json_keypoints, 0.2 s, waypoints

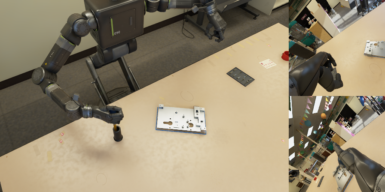R 484 -240 228, 0 100 1, 100 0 0, 0, tips 66 95 79, 22 54 87, 5 50 86, -12 48 85, -30 59 85. L 440 329 331, 0 0 -100, -98 -17 0, 14, tips 17 -26 106, 17 -68 108, 7 -43 74, -10 -40 66, -22 -39 59. Base. Camera 1074 -503 1057, -54 35 -77, 54 84 0
{"right": {"points": [484.4, -360.3, 227.1, 474.2, -240.3, 228.0, 494.2, -240.3, 228.0], "thumb": [66.3, 94.6, 79.2], "index": [21.8, 54.3, 87.0], "middle": [5.1, 50.5, 86.0], "ring": [-11.8, 48.4, 84.6], "little": [-30.2, 59.0, 84.6]}, "left": {"points": [440.9, 328.6, 450.9, 423.5, 325.5, 330.9, 457.2, 331.5, 330.8], "thumb": [17.1, -26.2, 106.4], "index": [17.3, -67.5, 107.6], "middle": [6.6, -43.3, 74.2], "ring": [-9.6, -40.4, 66.0], "little": [-21.7, -39.4, 59.2]}, "base": [0.0, 0.0, 0.000]}

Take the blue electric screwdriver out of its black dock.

{"right": {"points": [484.1, -359.8, 254.3, 474.1, -239.8, 253.9, 494.1, -239.8, 253.8], "thumb": [64.3, 95.6, 80.0], "index": [21.8, 52.3, 83.0], "middle": [5.0, 49.0, 82.2], "ring": [-11.8, 46.4, 81.6], "little": [-30.3, 57.5, 83.7]}, "left": {"points": [440.5, 328.4, 450.9, 423.1, 325.3, 331.0, 456.9, 331.3, 330.9], "thumb": [17.1, -26.3, 106.4], "middle": [6.6, -43.2, 73.4], "ring": [-9.6, -40.5, 66.1], "little": [-21.5, -39.3, 58.5]}, "base": [-0.1, 0.2, 0.000]}
